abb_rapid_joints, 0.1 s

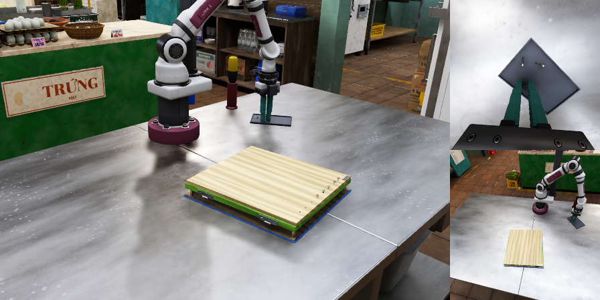R joints -70 39 118 -6 27 79, 120 328 15, 0 0 -100, 29 96 0, 12. Camera 1113 -875 559, -65 65 -40, 70 71 2
MoveAbsJ [-69.7,39.0,118.1,-6.4,26.7,79.2], vmax, fine, tool0;
g_MoveTo 12.0;

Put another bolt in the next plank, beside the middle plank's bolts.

MoveAbsJ [-69.6,39.2,118.2,-6.3,26.2,79.1], vmax, fine, tool0;
g_MoveTo 0.0;
